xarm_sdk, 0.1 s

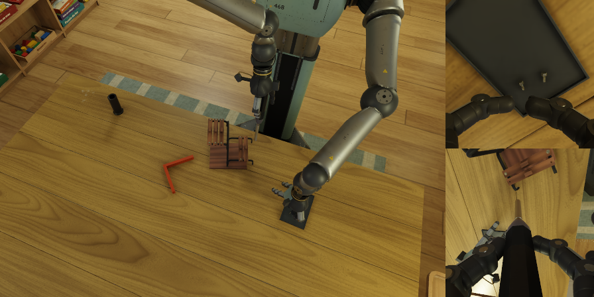R 413 -10 290, 22 12 -97, -97 3 -22, 22, tips 0 -21 144, 23 77 145, 0 18 145, -23 78 145. L 613 206 35, -1 -1 -100, 71 70 -1, 9, tips 0 14 129, 23 -102 129, 0 -12 131, -23 -96 135. Base. Camera 1106 123 1143, -50 -20 -85, -37 93 0
right.set_servo_cartesian([412.8, -9.9, 289.8, -167.0, 7.3, -89.8])
right.set_gripper_position(147)
right.move_thumb(0.0, -21.3, 144.2)
right.move_index(23.0, 77.1, 145.2)
right.move_middle(0.0, 18.2, 145.2)
right.move_ring(-23.0, 77.5, 145.0)
left.set_servo_cartesian([612.8, 205.8, 35.0, -179.4, -0.1, 134.8])
left.set_gripper_position(61)
left.move_thumb(0.0, 14.4, 128.8)
left.move_index(23.0, -102.1, 129.3)
left.move_middle(0.0, -12.3, 130.8)
left.move_ring(-23.0, -96.0, 134.9)
base.move(0.0, 0.0, 0.0)

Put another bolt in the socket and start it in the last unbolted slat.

right.set_servo_cartesian([404.1, 12.9, 332.5, -173.5, 6.1, -85.0])
right.set_gripper_position(45)
right.move_thumb(0.0, -1.3, 136.2)
right.move_middle(0.0, -11.3, 131.4)
right.move_ring(-23.0, 78.1, 145.3)
left.set_servo_cartesian([612.7, 205.8, 35.2, -179.5, 0.0, 134.8])
left.set_gripper_position(62)
left.move_thumb(0.0, 13.8, 128.7)
left.move_index(23.0, -102.3, 129.1)
left.move_middle(0.0, -12.5, 130.7)
left.move_ring(-23.0, -99.8, 131.3)
base.move(0.1, -0.1, 0.0)
